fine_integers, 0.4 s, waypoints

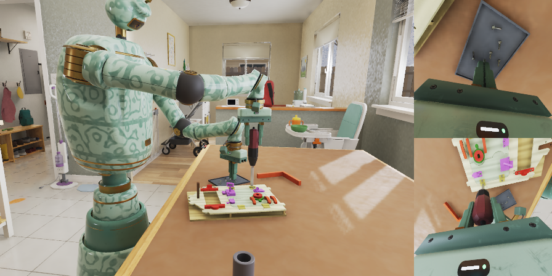R 559 -19 199, 1 0 -100, -96 -27 -1, 34. L 482 98 20, 0 0 -100, -79 62 0, 2. Base. Camera 536 -992 410, -15 97 -20, 99 15 0
55882,-1858,19895,-24962,19025,-119,3432,48168,9755,1963,13733,-28214,40,177,0,0,0

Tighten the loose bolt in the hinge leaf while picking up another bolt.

55885,-1926,19443,-25004,19052,-124,2438,48157,9700,4546,13726,-28198,19,0,1,1,0
